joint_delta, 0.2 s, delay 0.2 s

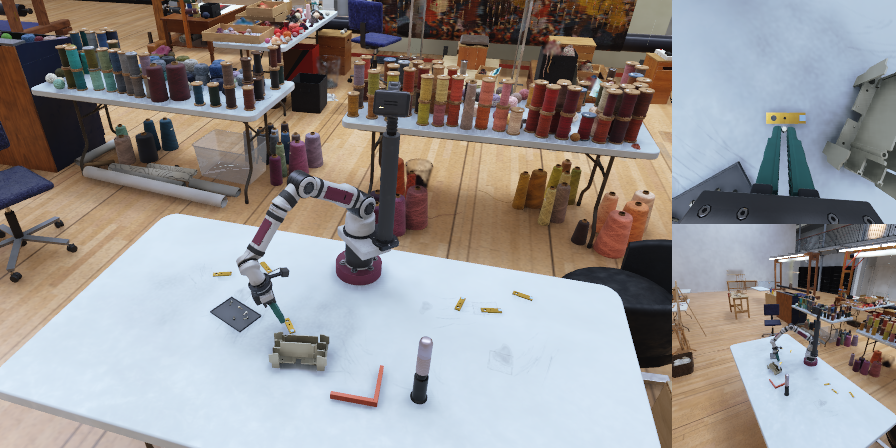R joints -13 50 88 -8 70 -2, 367 130 42, -32 9 -94, 19 98 3, 8. Camera 774 1251 1174, -40 -73 -55, -88 48 0

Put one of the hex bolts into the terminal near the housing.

R488494545525452515492
